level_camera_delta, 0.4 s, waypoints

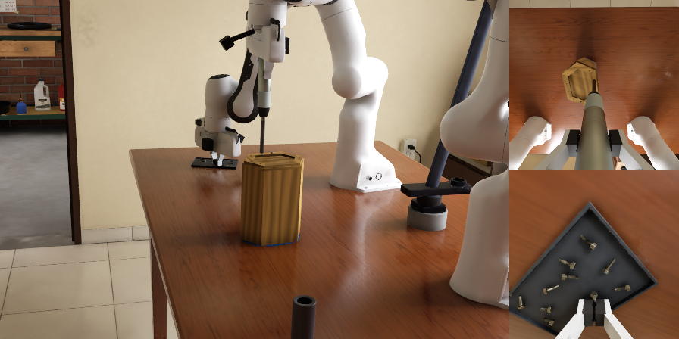R -105 607 2077, 0 100 0, 67 0 -74, 2. L 31 226 1531, -1 100 -1, -25 0 97, 31. Camera 626, 1 29 96, 100 -3 0

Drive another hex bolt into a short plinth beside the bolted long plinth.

R505455482491513496502 L500504499500500500490
